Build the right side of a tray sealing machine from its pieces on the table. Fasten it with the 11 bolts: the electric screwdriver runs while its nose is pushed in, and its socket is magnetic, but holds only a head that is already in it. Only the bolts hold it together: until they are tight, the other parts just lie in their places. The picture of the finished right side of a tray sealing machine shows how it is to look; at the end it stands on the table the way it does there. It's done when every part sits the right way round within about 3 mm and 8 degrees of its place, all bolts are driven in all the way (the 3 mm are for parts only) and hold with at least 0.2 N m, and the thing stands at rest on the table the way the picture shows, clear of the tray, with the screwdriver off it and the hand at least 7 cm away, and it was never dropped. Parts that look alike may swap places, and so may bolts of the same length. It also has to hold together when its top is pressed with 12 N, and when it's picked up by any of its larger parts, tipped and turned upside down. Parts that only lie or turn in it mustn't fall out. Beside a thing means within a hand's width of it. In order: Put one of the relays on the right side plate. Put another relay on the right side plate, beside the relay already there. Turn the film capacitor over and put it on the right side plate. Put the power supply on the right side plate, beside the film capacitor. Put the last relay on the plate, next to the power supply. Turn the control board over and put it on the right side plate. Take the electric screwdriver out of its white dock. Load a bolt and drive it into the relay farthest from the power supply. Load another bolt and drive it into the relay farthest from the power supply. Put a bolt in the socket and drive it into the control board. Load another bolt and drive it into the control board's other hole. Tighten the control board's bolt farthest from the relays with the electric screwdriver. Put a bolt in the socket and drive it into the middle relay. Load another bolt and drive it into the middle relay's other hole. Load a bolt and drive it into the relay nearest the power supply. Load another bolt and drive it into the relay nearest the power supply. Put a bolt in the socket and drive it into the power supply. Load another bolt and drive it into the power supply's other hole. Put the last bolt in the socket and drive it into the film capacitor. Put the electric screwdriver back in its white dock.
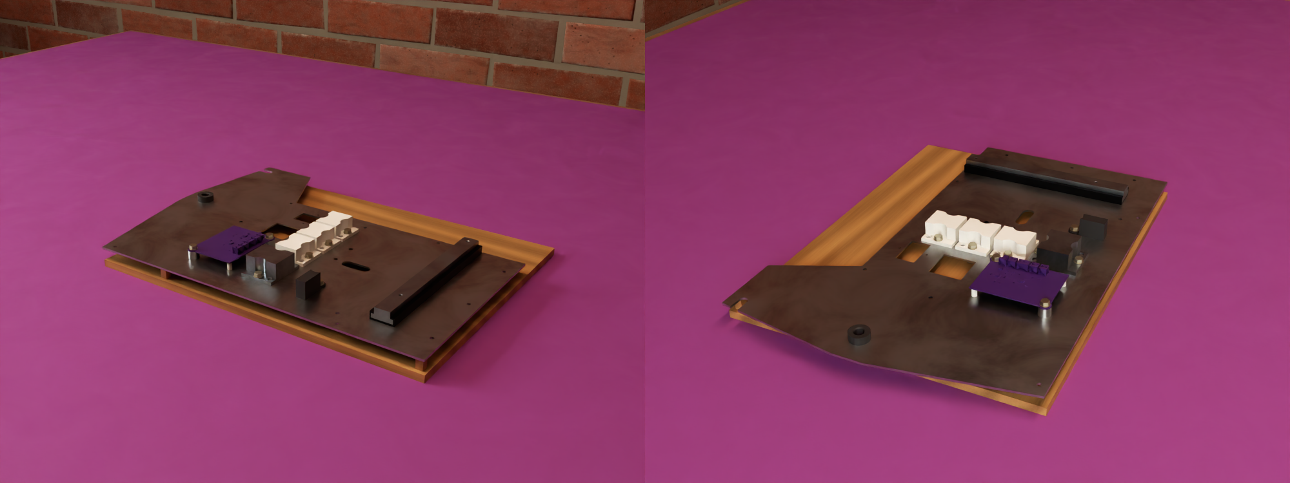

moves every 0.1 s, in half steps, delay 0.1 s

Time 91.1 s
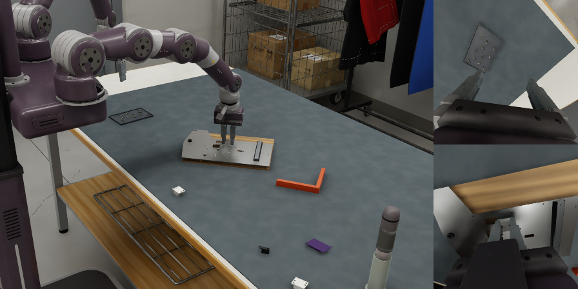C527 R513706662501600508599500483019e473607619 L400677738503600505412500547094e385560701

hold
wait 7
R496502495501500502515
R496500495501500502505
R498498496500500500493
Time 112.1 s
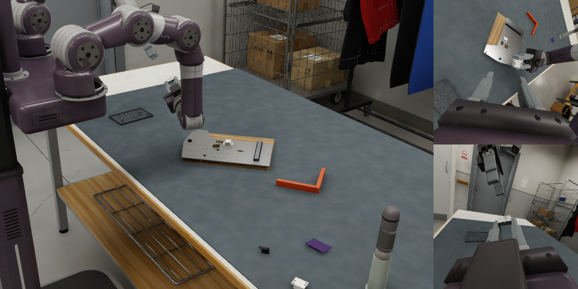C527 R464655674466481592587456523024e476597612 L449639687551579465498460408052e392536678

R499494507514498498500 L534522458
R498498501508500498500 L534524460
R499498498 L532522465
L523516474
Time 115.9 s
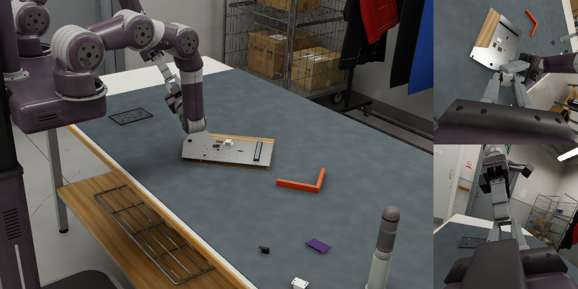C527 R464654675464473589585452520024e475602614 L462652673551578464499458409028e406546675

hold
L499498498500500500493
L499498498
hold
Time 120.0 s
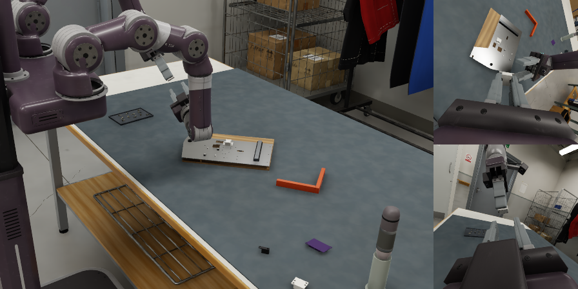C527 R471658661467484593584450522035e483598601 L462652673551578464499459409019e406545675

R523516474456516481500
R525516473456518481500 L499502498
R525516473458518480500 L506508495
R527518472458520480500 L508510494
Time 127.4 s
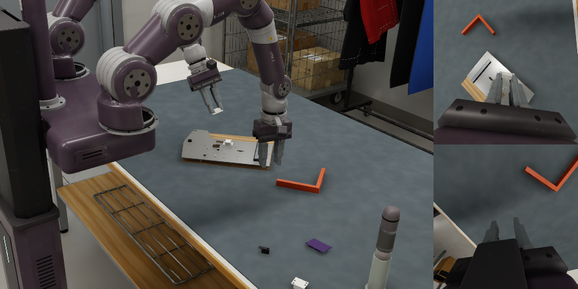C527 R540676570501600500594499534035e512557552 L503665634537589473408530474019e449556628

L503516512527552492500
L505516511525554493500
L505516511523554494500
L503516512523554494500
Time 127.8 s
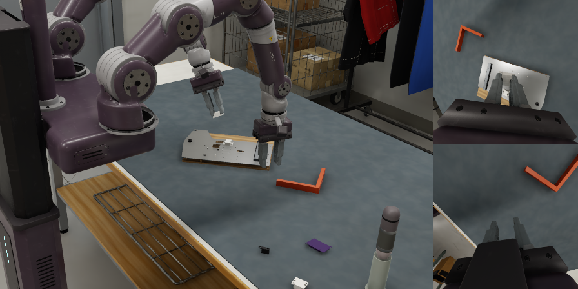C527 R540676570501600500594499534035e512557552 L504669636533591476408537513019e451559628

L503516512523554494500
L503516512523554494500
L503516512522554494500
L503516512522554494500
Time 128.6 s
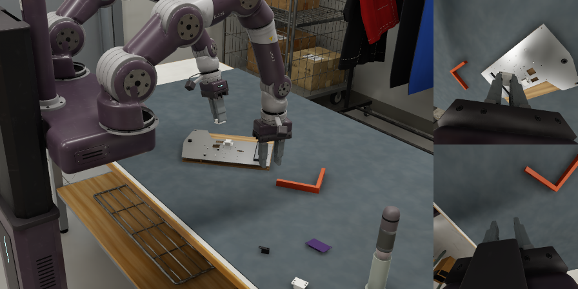C527 R540676570501600500594499534035e512557552 L506677642523596483457526587019e455567628

L503516512516556497500
L503516512517556499500
L503516512517556499500
L503514512515558500500
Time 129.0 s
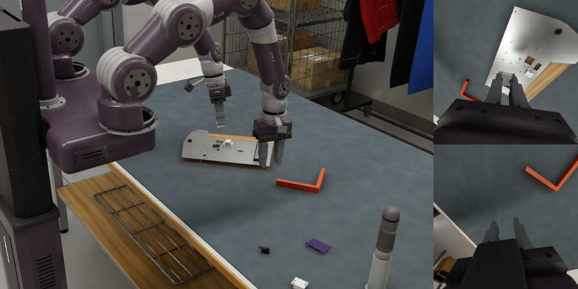C527 R540676570501600500594499534035e512557552 L507681645518597486499514599019e457572629

L503514512515558500500
L505516511513558500500
L506516513513558500500
L503516512513558500500
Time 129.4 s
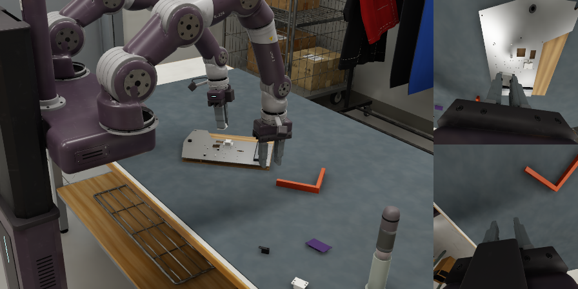C527 R540676570501600500594499534035e512557552 L509685648512599490548503588019e460579629

L503514512512556501500
L503514512510558502500
L503514512510558502500
L502514510510550502500
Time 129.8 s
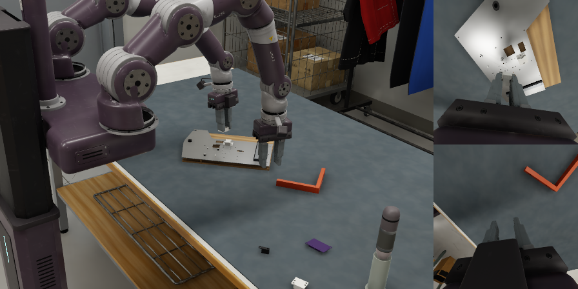C527 R540676570501600500594499534035e512557552 L510689651507600494581498558019e462584629

L501506506505528502500
hold
hold
hold
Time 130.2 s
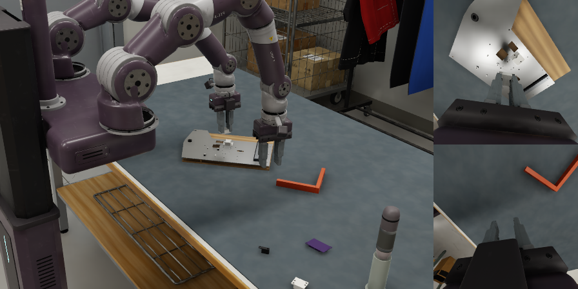C527 R540676570501600500594499534035e512557552 L510690652505600496590498543019e463586629

hold
hold
L501504502502516499500
L501510506505540502500
L501514511506554504500
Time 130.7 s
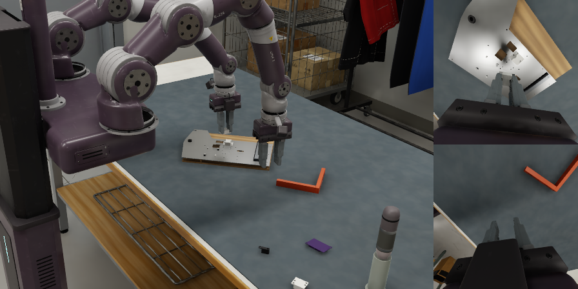C527 R540676570501600500594499534035e512557552 L511691652504600496594498534019e463587629

L503512512506556504500
L502512510506548504500
L501510506504538505500
L500506504503528503500
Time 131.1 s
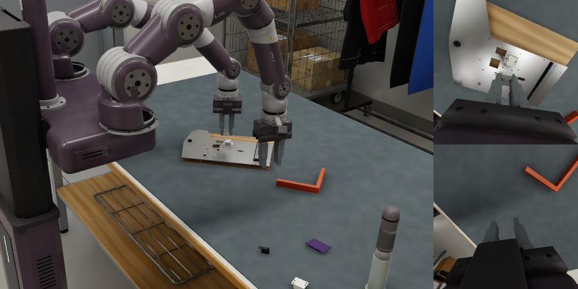C527 R540676570501600500594499534035e512557552 L511694655499600499600501496019e464592629

L499504503503520501500
hold
L497498499500504500500
L497498499
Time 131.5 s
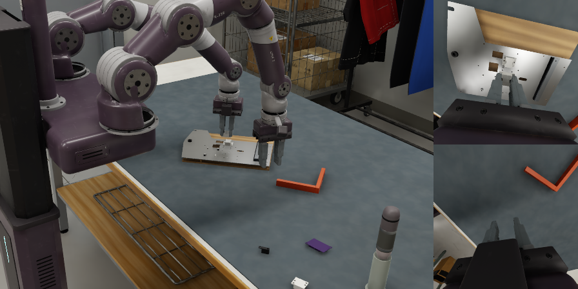C527 R540676570501600500594499534035e512557552 L512695656498600501599502483019e465594629

hold
hold
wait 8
L499504498
L502514495498498496500
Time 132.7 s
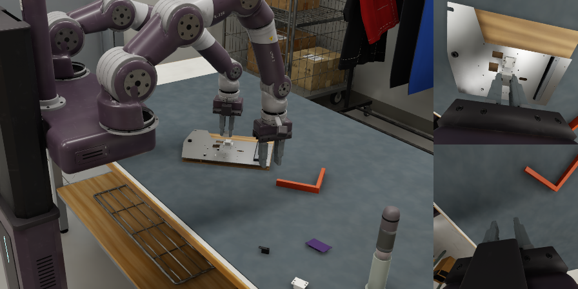C527 R540676570501600500594499534035e512557552 L512695656498600501599502483019e465594629

L504524494
L500526496
L498524496499500498500
L498520496
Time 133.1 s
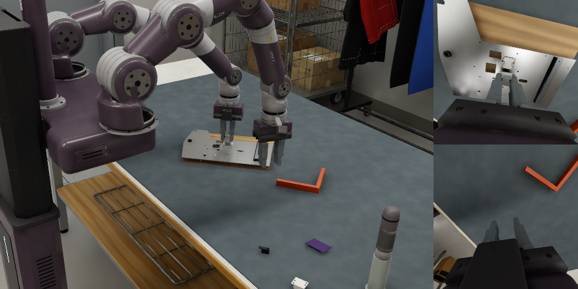C527 R540676570501600500594499534035e512557552 L512701655500600500599500484019e465600629

L497514499
L497512499
L498508501
L498504501
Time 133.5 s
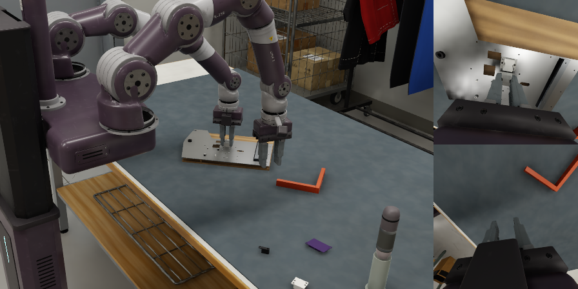C527 R540676570501600500594499534035e512557552 L512704654500600499599500484019e465603629

hold
hold
hold
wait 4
L498500501
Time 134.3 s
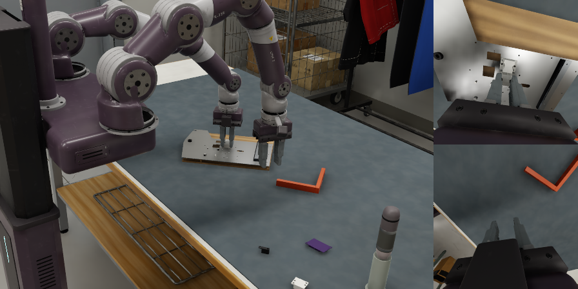C527 R540676570501600500594499534035e512557552 L512705655500600499599500484019e464604629

L498502501
L497504499
L497504499
L499504498
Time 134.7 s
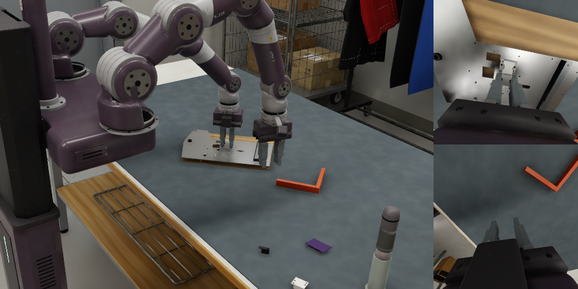C527 R540676570501600500594499534035e512557552 L512706655500600499599500484019e464605629

hold
hold
hold
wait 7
L497500499498500501515
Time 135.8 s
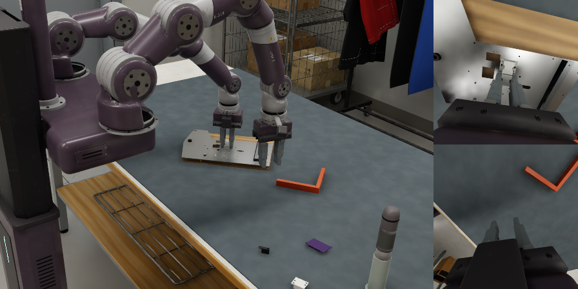C527 R540676570501600500594499534035e512557552 L512707655500600499599500484019e464606629

L500500500498500501505
L500498500500500500493
hold
L497492497499500498497
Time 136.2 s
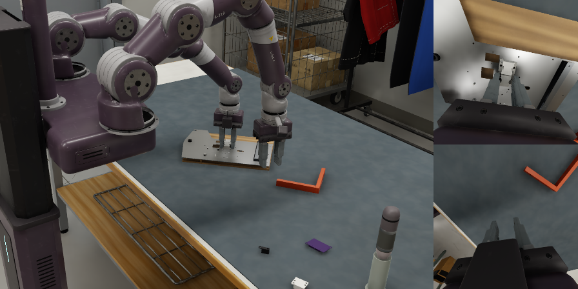C527 R540676570501600500594499534035e512557552 L513707655499600499599500484028e464607629

L497482497
L497470499500502500514
L497462499
L497460499500500500507
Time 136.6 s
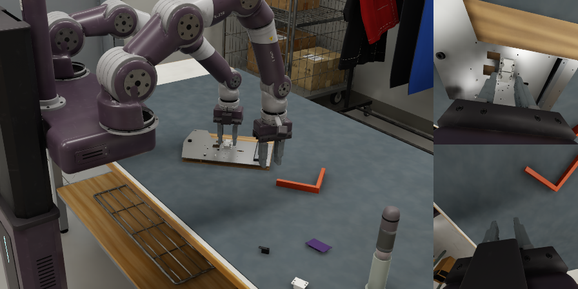C527 R540676570501600500594499534035e512557552 L513702655500600499599500483038e465602629

L497466499
L495476498
hold
hold
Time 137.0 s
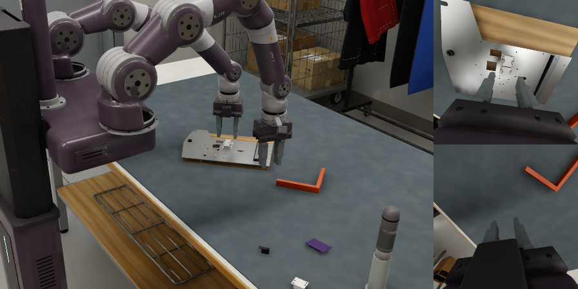C527 R540676570501600500594499534035e512557552 L512696655500600499599499483046e464595629

hold
hold
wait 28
R496500495500506500500
R495502489500516500504
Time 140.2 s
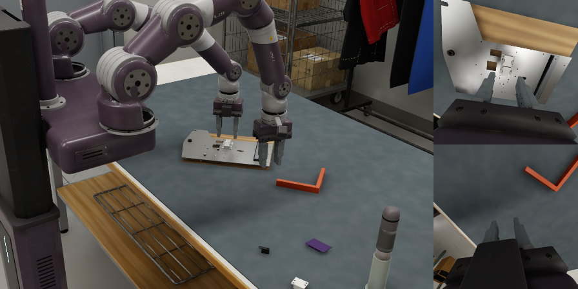C527 R540676570501600500594499534035e512557552 L512696655500600498599500483046e464595629

R493506481503528497500
R491510476506536493500
R490512474508542490500
R490512474510544484500
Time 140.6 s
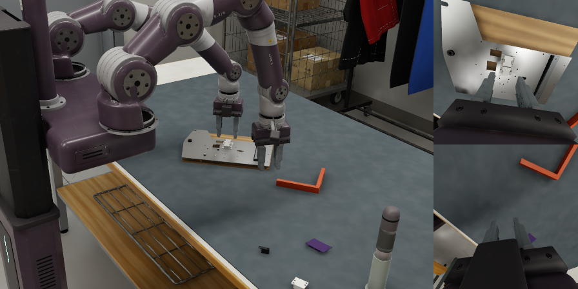C527 R539678566503600502599496515039e512557551 L512696655500600498599500483046e464595629

R490512474514544483500
R492510473515542484500
R494510472516542486500
R494510472517542485500
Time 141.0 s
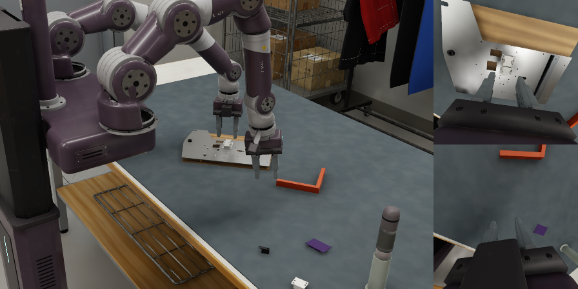C527 R537681561517598509597485481039e512557547 L512696655500600498599500483046e464595629

R494510472517542485500
R493510470517542485504
R492512468520540486500
R492512468520540486500
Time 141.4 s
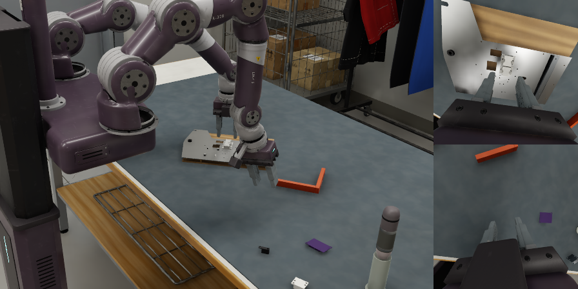C527 R536684555531594515584481449043e514560544 L512696655500600498599500483046e464595629

R493510470520540486500
R491510471520542486500
R491512467517546488500
R491514460510552489500
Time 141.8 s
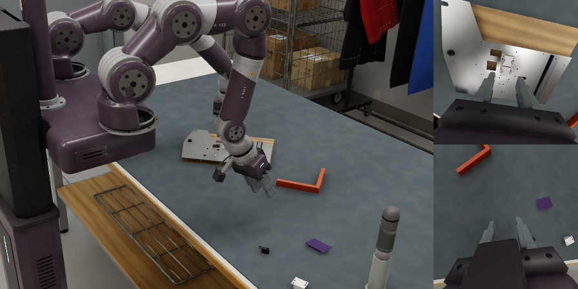C527 R535686548545588518562484423043e517567541 L512696654500600498599500483046e464595629

R489516457507556490500
R488516455508556488504
R485516454509556485500
R485514454509556481500
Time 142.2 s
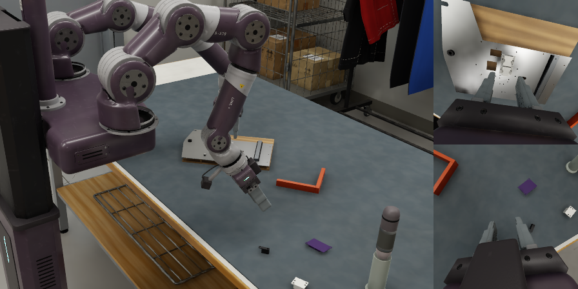C527 R533691538557582501519488402047e516578546 L512696655500600498599500483046e464595629

R485514454509554481500
R486514456510550478500
R485520458509540481500
R484528457507526486503
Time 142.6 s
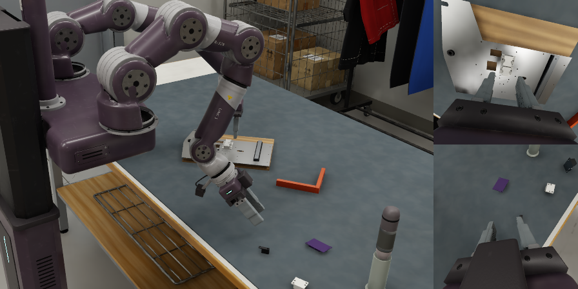C527 R531694529565575485483496402047e514586550 L512696655500600498599500483046e464595629

R486528465503514492500
R489522476501506497495
R492514488
hold
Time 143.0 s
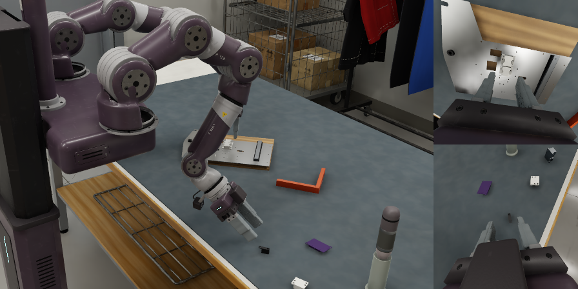C527 R528700522567571479470500405045e514596548 L512696654500600498599500483046e464595629

hold
hold
hold
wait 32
R501500497500500500495
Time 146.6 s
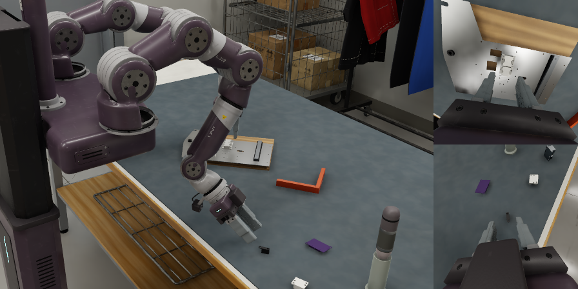C527 R528700521567571479470500405045e514597548 L512696655500600498599500483046e464595629

R510510493500498500500
R517518488
R518522487502498499495
R517522488
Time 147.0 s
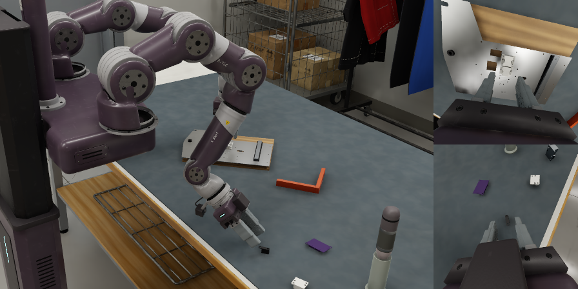C527 R531704519568571480471501404035e517600542 L512696655500600498599500483046e464595629

R514518492499498498495
R509514496
R506512499500500500495
R504510500
